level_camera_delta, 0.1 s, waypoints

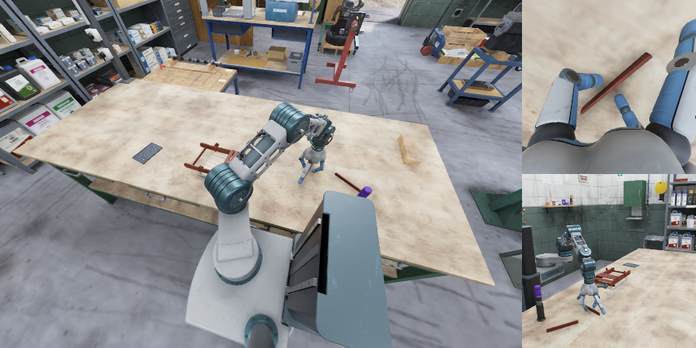R 267 754 589, -1 100 0, 83 1 -56, 36, tips 0 -27 158, 124 0 138, 0 27 158, -124 0 138. Base. Head -75 54. Camera 778, 0 81 59, 100 0 0

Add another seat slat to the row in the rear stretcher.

R499501500500500500498t500502500i499500501m500497500r501500500 B499500500 E502499
